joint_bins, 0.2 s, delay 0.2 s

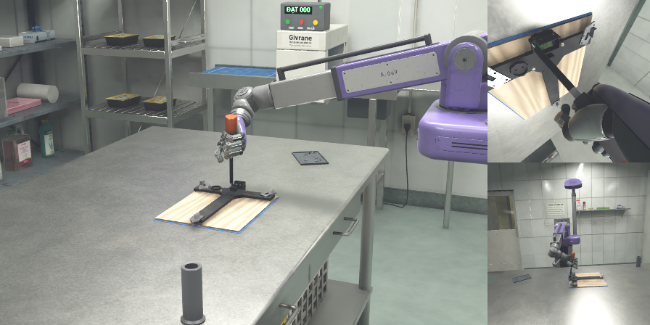R joints 6 75 183 60 -91 144, 710 129 139, 52 82 -22, -78 36 -51, 0, tips 36 65 102, 19 31 73, 6 29 74, -8 25 70, -21 27 69. Torso joints 685. Base. Camera -70 1789 652, 37 -89 -28, -92 -38 -1

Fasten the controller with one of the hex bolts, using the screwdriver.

131 126 134 136 121 127 0 128 128 128 128 128 128 128 128 128 128 128 128 128 128 128 128 128 128 128
